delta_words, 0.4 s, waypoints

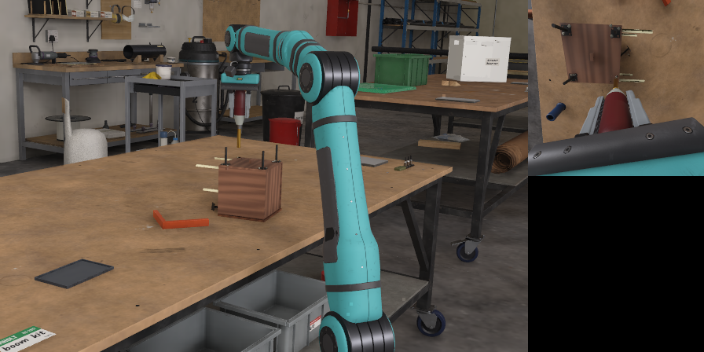R -66 263 2104, 0 100 0, -100 0 9, 35. Base. Camera 555, 1 21 98, 100 -3 0

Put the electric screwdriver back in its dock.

R right 84 up 23 away 74 tipnear 14 tipleft 2 close 35 B500500500
